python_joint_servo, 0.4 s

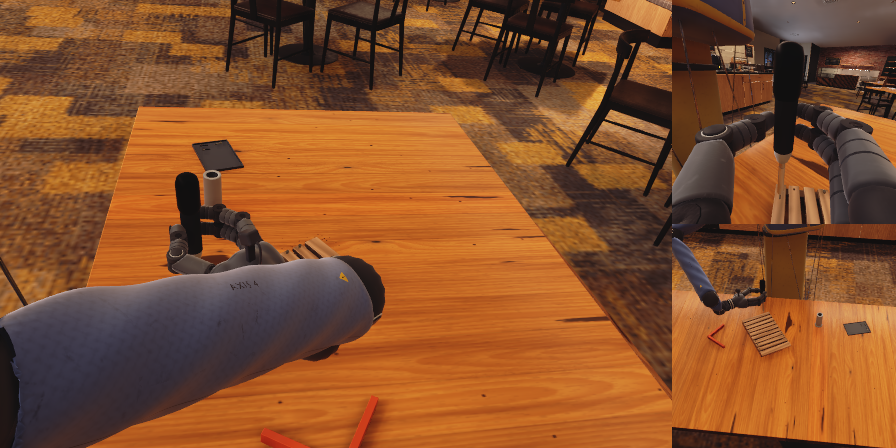R joints 21 67 -52 96 -65 65 88, 458 -316 208, -26 96 0, 96 26 1, 23, tips 0 -22 176, 15 23 178, -15 24 178. Torso joints 864. Base. Camera 274 -962 708, 46 67 -58, 86 -50 10
arm.servo_j([0.368, 1.168, -0.900, 1.678, -1.139, 1.141, 1.537])
arm.gripper.move(0.023)
arm.move_thumb(0.000, -0.022, 0.176)
arm.move_index(0.015, 0.023, 0.178)
arm.move_middle(-0.015, 0.024, 0.178)
torso.move(0.864)
base.move(0.000, 0.000, 0.000)

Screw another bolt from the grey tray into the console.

arm.servo_j([0.371, 1.154, -0.896, 1.675, -1.138, 1.131, 1.548])
arm.gripper.move(0.008)
arm.move_thumb(0.000, 0.001, 0.167)
arm.move_index(0.015, 0.004, 0.172)
arm.move_middle(-0.015, 0.005, 0.171)
